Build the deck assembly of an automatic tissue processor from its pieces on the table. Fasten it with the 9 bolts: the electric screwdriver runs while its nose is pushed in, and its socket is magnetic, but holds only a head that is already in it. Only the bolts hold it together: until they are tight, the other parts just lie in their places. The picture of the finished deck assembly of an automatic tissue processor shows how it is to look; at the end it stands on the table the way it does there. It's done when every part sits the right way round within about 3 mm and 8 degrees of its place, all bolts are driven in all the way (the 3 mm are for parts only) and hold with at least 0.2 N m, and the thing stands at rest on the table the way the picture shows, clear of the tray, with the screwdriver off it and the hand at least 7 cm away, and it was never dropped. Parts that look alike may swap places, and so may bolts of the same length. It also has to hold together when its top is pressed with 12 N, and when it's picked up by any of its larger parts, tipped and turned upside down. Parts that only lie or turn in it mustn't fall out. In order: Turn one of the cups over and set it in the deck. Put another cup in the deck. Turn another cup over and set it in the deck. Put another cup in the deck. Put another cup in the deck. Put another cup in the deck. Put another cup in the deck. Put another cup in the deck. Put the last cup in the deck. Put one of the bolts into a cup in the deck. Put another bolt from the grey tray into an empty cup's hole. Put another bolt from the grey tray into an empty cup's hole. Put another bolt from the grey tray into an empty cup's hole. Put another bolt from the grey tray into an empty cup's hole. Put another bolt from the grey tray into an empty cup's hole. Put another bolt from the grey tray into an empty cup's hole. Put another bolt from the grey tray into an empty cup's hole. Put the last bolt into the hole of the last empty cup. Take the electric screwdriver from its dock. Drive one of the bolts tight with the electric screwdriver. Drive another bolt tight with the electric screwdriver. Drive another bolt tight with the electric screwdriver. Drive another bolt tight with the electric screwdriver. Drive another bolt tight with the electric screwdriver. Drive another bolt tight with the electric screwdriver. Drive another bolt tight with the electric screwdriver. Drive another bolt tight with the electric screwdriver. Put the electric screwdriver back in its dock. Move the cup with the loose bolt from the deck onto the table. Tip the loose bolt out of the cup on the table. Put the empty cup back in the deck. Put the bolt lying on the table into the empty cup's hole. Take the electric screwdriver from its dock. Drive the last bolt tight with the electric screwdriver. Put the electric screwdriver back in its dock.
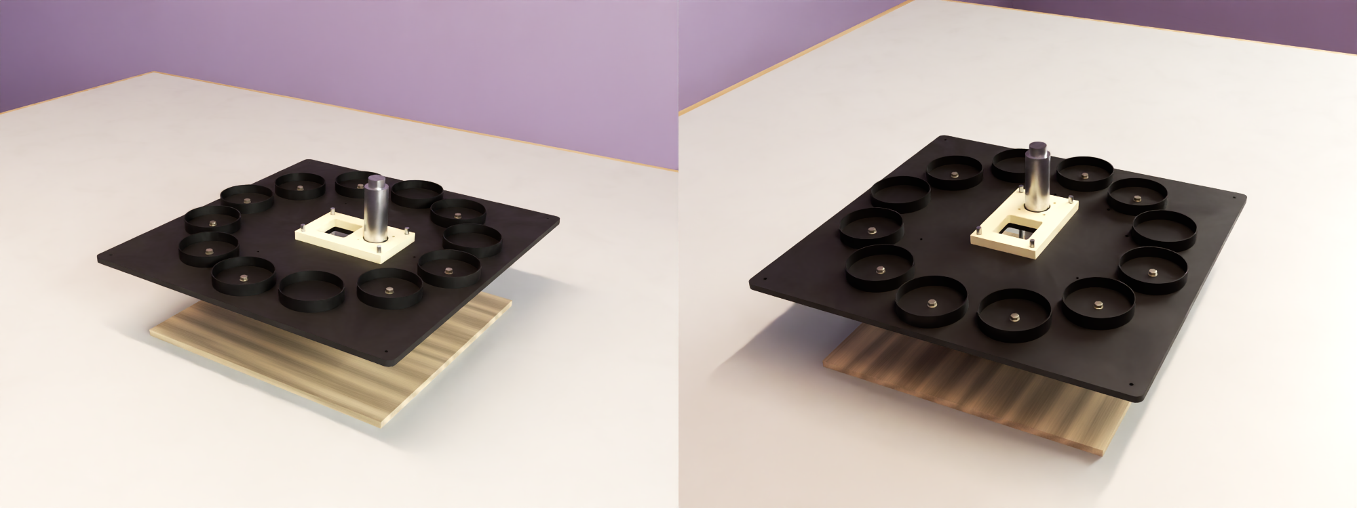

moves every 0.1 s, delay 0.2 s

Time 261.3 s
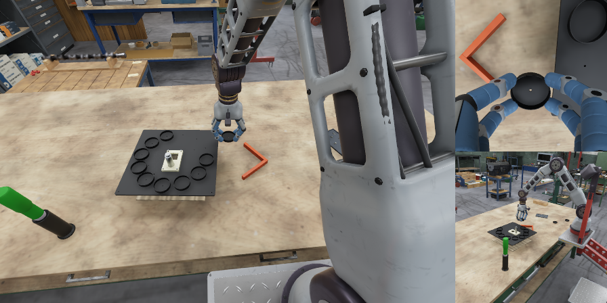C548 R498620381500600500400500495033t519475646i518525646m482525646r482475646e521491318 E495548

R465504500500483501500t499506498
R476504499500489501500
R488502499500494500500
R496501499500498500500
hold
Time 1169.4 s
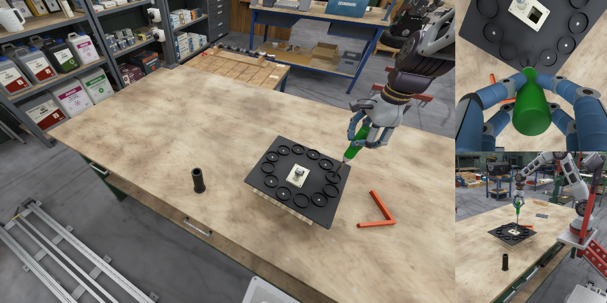C548 R599602352499600504501496600009t520488643i518513644m482508643r482489643e572485278 E529548

R500500500
R500501500
R500501500
R500501500
Ri500463475
hold
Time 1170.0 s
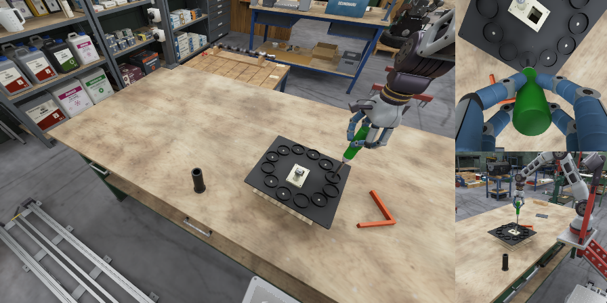C548 R599603352499600504501496600009t520488643i518513644m482508643r482489643e572485278 E529548

R500500500
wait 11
R500502500
R500503500
hold
hold
R499503500t498521489
R499504500
hold
R500503499
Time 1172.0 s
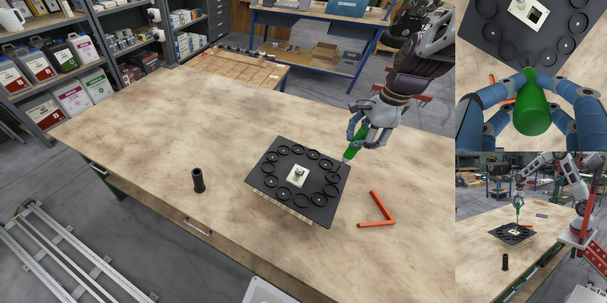C548 R599603352499600504501496600009t520488643i518513644m482508643r482489643e572486278 E529548

hold
hold
R500504500
hold
hold
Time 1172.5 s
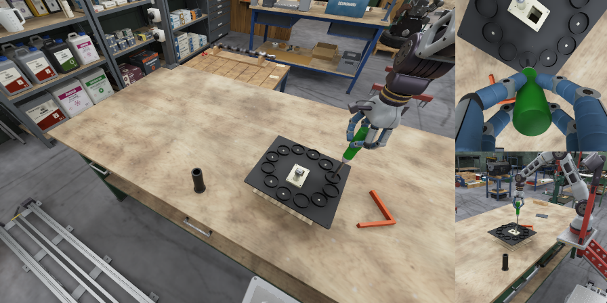C548 R599604352499600504501496600009t520488643i518513644m482508643r482489643e572486278 E529548

hold
hold
R500504499
hold
hold
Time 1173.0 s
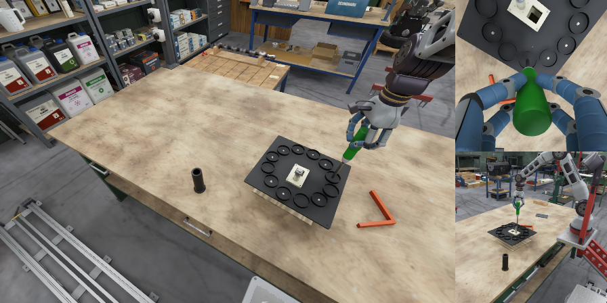C548 R599604352499600504501496600009t520488643i518513644m482508643r482489643e572486278 E529548

hold
R499504500
hold
hold
hold
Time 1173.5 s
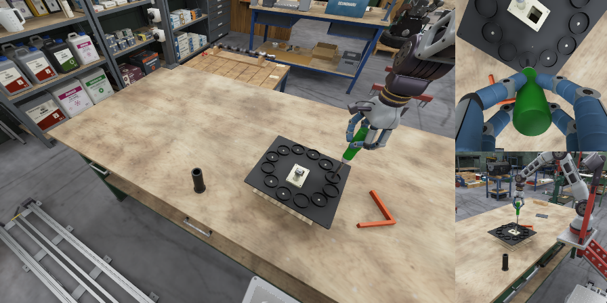C548 R599604352499600504501496600009t520488643i518513644m482508643r482489643e572486279 E529548

hold
R500504499
hold
hold
R500504500
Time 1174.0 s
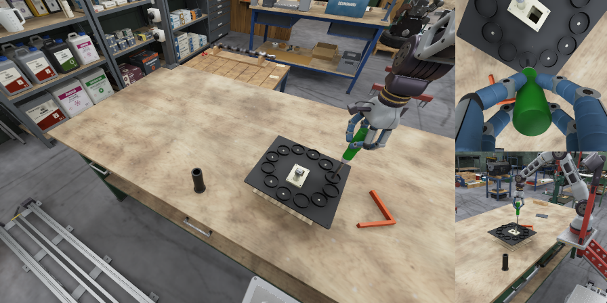C548 R599604352499600504501496600009t520488643i518513644m482508643r482489643e572486279 E529548

hold
hold
hold
hold
hold
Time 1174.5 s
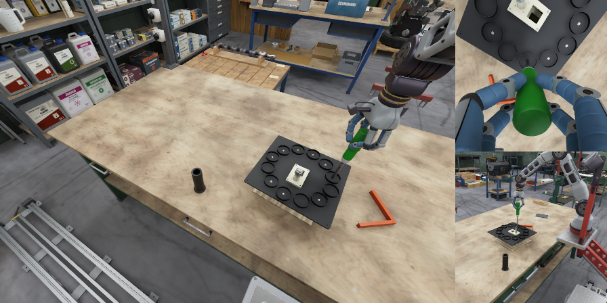C548 R599605352499600504501496600009t520488643i518513644m482508643r482489643e572486279 E529548

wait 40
R500501500
R500497499
R500495499
R500494500
R500491501
R500491500
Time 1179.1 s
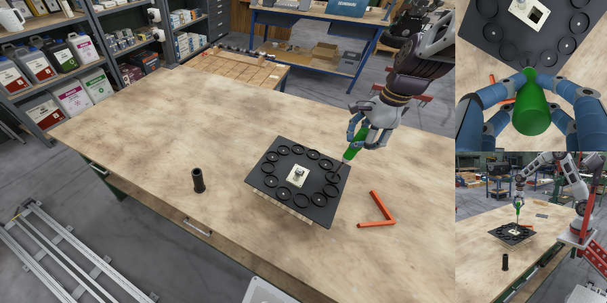C548 R599604352499600504501496600009t520488643i518513644m482508643r482489643e572486278 E529548

R495491500
R487488500
R476484501
R465481501
R457479501
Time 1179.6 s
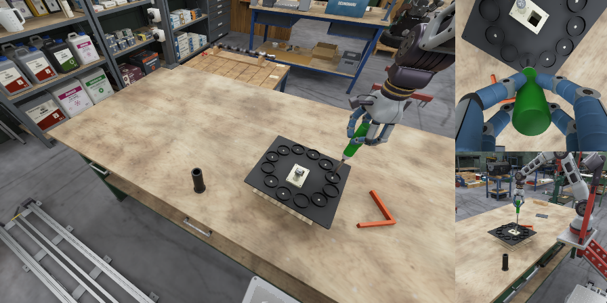C548 R596599352499600504501496600009t520488643i518513644m482508643r482489643e570484276 E529548

R454480501
R454481502
R453482502
R453484501
R453486500
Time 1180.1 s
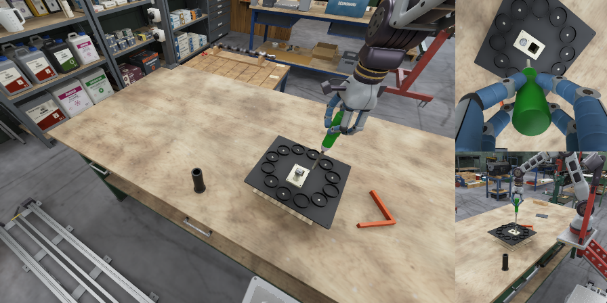C548 R575589353499600504501496600009t520488643i518513644m482508643r482489643e560479270 E529548

R453490500
R452493500501500500500
R452496500
R451498500
R451500500
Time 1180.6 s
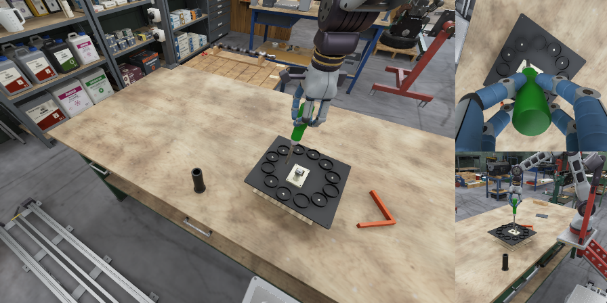C548 R549583353500600504501496600009t520488643i518513644m482508643r482489643e550477267 E529548

R450501501i500463474m500472479r500530480
R449503501
R449504500m501472480
R449505499
R450506500r501530480
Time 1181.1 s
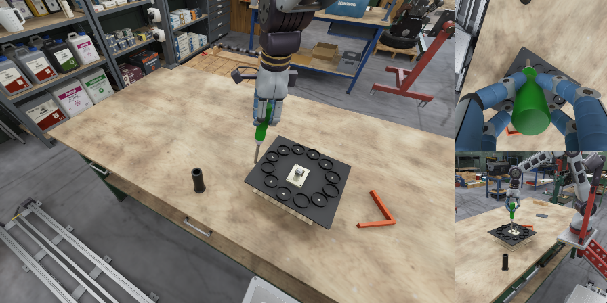C548 R522584353500600504501496600009t521488643i518513644m482506642r482490642e541478268 E529548

R452509501i501463474r501530480
R453511501i501463474m501473480r501530480
R453513500i501463474m501473480r501530480
R452515499i501463474m501473480r501530480
R458513499i501463474m501473480r501530480
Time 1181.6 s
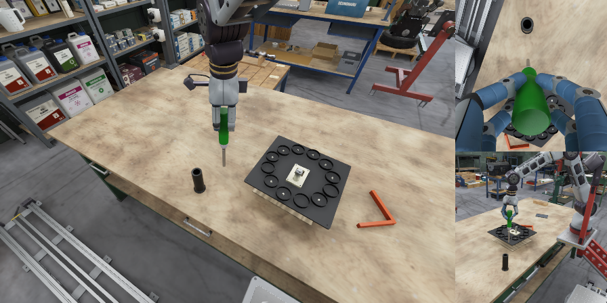C548 R496588353500600504501496600009t521488643i518513644m482506642r482490642e529483273 E529548

R469509500i501463474m501473480r501530480
R482504500i501463474m501473480r501530480
R492501501i501463474r501530481
Ri501463474m501473481r501530481
Ri501463474m501473481r501530481
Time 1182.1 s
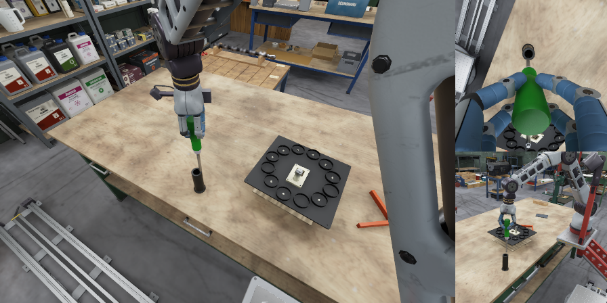C548 R477594353500600504501496600009t521488643i518513644m482506642r482490642e519488277 E529548

Ri501463474m501473481r501530481
Ri501463474m501473481r501530481
Ri501463474m501473481r501530481
Ri501463474m501473481r501530481
R499501500i501463474m501473481r501530481
R494507501i501463474m501473481r501530481
R491514501i501462474m501473481r501530481
R493522501i501462474m501473481r501530481
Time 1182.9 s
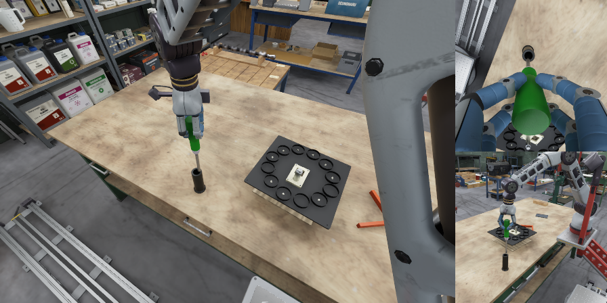C548 R477594353499600504501496600009t521488643i518513644m482506642r482490642e519488278 E529548

R498526501i501462474m501473481r501530481
R500528501t497521488i501462473m501473481r501530481
R500527500i501462473m501473481r501530481
R500528500i501462473m501473481r501530481
R500527500i501462473m501473481r501530481
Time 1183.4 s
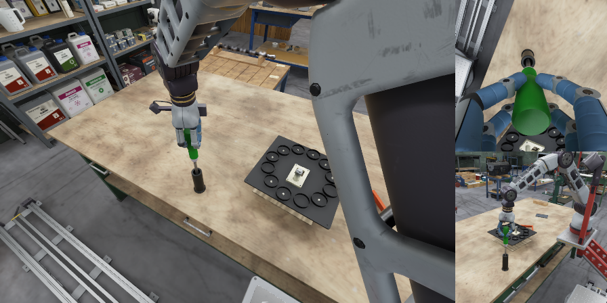C548 R474606354499600504501496600009t521488643i518513644m482506642r482490642e515493282 E529548

R500522500i501462473m501473481r501530481
R500515500i501462473m501473481r501530481
R500507500i501462473m501473481r501530481
Ri501462473m501474481r501530481
R500499500i501462473m501474481r501530481
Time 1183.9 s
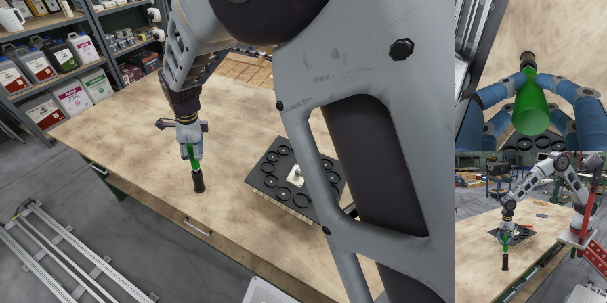C548 R474619354499600504501496600009t521488643i518513644m482506642r482491642e512498287 E529548

Ri501462473m502474481r502530481
Ri501462473m502474481r502530481
R500500499t497522487i500464476m500472479r500531479
R501502499
R501504500
R501505500
R500505500
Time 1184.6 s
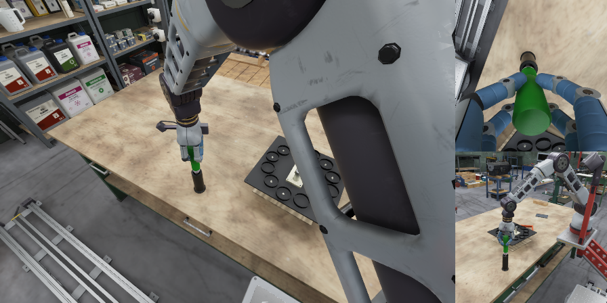C548 R474621354499600504501496600009t521488643i518513644m482506642r482491642e512499288 E529548

R500505500
R500504500
R500504500
R501503500
R501503500
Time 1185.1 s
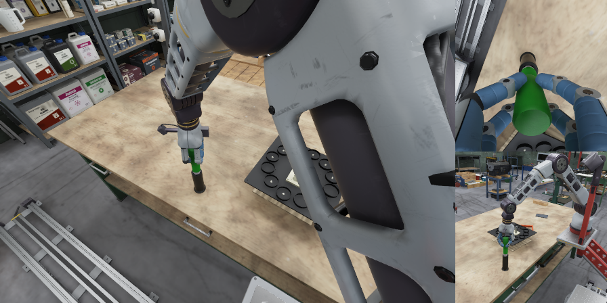C548 R474623354499600505501495600009t521488643i518513644m482506642r482491642e511500289 E529548

R500499500500500500500
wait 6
R500498500
hold
hold
hold
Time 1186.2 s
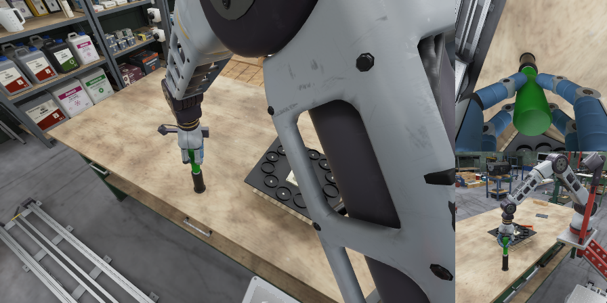C548 R474624354499600505501495600009t521488643i518513644m482506642r482491642e511500289 E529548

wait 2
R500500500t498518491i500469483m500477485r500525485
Rt499507497i500487495m500490495r500510495
Rt500499500i500500501m500501500r500500501
Ri500501500r500499500
Rt499499500m500501500
Ri500501499m500501499r500500499
Rt499497500i500502500m500502500r500498500
Rt499491501i500508500m500511501r500490501
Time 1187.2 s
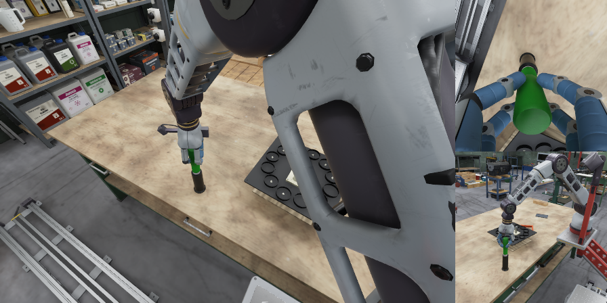C548 R474624354499600505501495600013t522486643i518515644m482508643r482489643e511500289 E529548

Rt498493502i500505501m500512502r500491502
R500494500t498490502i500506501m500514502r500488502
R500487499t498487502i500507502m500512502r500485503
R500481499t498486501i500510501m500512502r500485502
R500478500t499492501i500510501m500510502r500491502
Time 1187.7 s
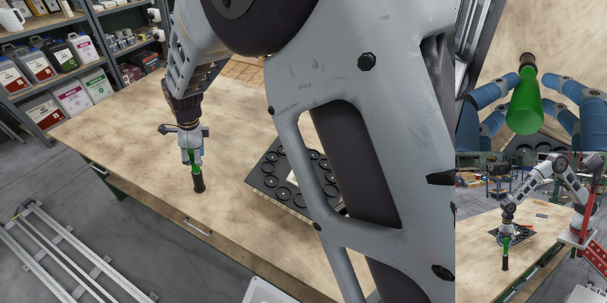C548 R474623354499600505501495600028t520478645i518521645m482519644r482480644e511500289 E529548

R500473500t500499501
R499470500
R499466500t500501500
R500464500m500501500
R501469501
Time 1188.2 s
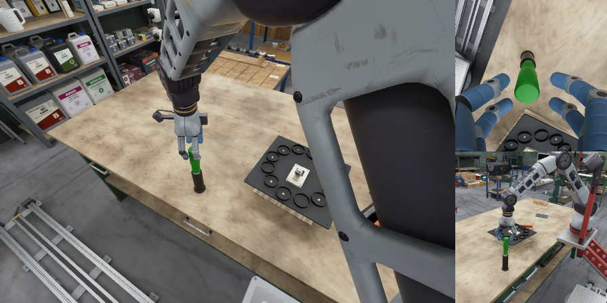C548 R474610354499600505501495600049t519467647i518532646m482532647r482467647e514494284 E529548

R501478501
R501488501
hold
hold
hold
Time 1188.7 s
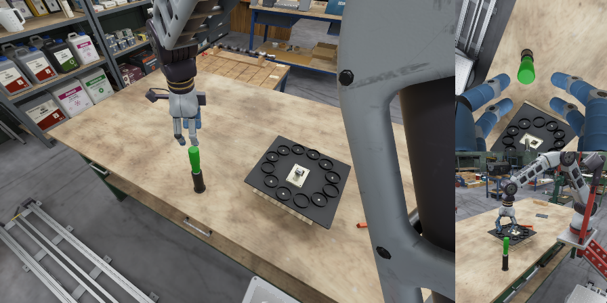C548 R474596354499600505501495600050t518467646i518533646m482533647r482467647e517490279 E529548

hold
hold
R500500500500500501500
hold
hold
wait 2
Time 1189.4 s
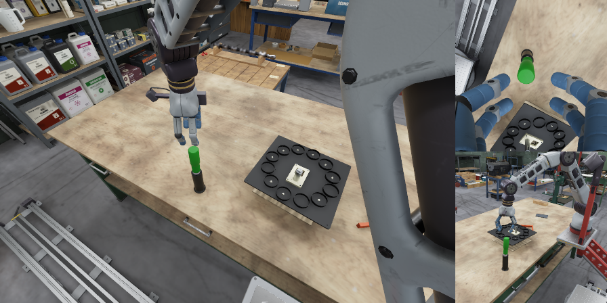C548 R474596354498600505501495600050t518467646i518533646m482533647r482467647e517490279 E529548

hold
hold
hold
hold
hold
